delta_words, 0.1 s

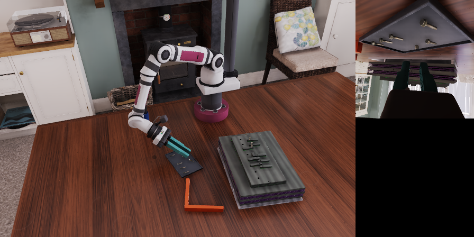R -6 798 858, 81 51 -29, 34 0 94, 16. Camera 1604, -3 59 81, 100 5 0

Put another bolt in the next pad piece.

R down 5 tipright 1 open 3
